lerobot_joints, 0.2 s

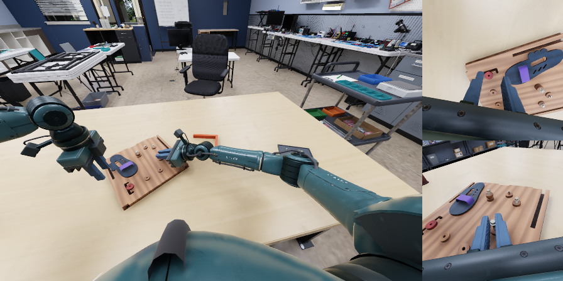R joints 55 19 -77 78 -95 15 -31, 555 109 54, 40 85 -33, 91 -41 4, 11. L joints 100 57 -102 108 94 -85 140, 442 261 132, 0 0 -100, 100 -1 0, 32. Torso joints 323. Base. Head -12 42. Camera 111 -17 498, 73 -16 -67, -21 -98 0
{"right_j1.pos": 54.9, "right_j2.pos": 18.7, "right_j3.pos": -77.4, "right_j4.pos": 77.9, "right_j5.pos": -95.0, "right_j6.pos": 14.8, "right_j7.pos": -31.2, "right_grip.pos": 10, "left_j1.pos": 100.3, "left_j2.pos": 56.9, "left_j3.pos": -102.5, "left_j4.pos": 107.8, "left_j5.pos": 94.2, "left_j6.pos": -84.5, "left_j7.pos": 139.8, "left_grip.pos": 29, "t1.pos": 322.5, "forward.pos": 0.0, "left.pos": 0.0, "turn_left.pos": 0.0, "pan.pos": -12.1, "tilt.pos": 41.8}

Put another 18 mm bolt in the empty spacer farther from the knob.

{"right_j1.pos": 54.6, "right_j2.pos": 18.6, "right_j3.pos": -77.4, "right_j4.pos": 77.6, "right_j5.pos": -94.4, "right_j6.pos": 14.8, "right_j7.pos": -32.1, "right_grip.pos": 0, "left_j1.pos": 100.3, "left_j2.pos": 56.9, "left_j3.pos": -102.5, "left_j4.pos": 107.7, "left_j5.pos": 94.2, "left_j6.pos": -84.5, "left_j7.pos": 139.8, "left_grip.pos": 29, "t1.pos": 322.5, "forward.pos": -0.1, "left.pos": 0.3, "turn_left.pos": 0.0, "pan.pos": -12.1, "tilt.pos": 41.8}
